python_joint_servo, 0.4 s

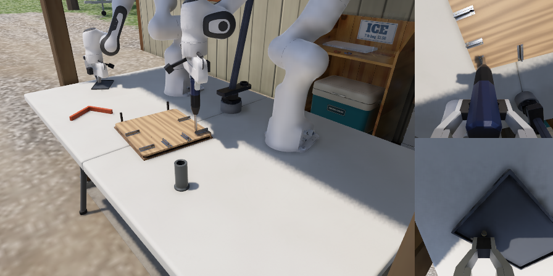R joints -101 37 37 133 -53 26 -205, 330 -768 20, 0 1 -100, -9 100 1, 0. L joints 20 -29 29 163 21 45 10, 295 112 220, 0 0 -100, -37 -93 1, 33. Camera 946 966 587, -56 -67 -48, -77 64 0
right.servo_j([-1.756, 0.638, 0.641, 2.317, -0.922, 0.462, -3.581])
right.gripper.move(0.000)
left.servo_j([0.354, -0.514, 0.509, 2.845, 0.358, 0.789, 0.168])
left.gripper.move(0.033)

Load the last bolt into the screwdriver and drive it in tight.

right.servo_j([-1.815, 0.650, 0.676, 2.327, -0.969, 0.475, -3.566])
left.servo_j([0.355, -0.512, 0.510, 2.851, 0.361, 0.776, 0.168])
left.gripper.move(0.000)
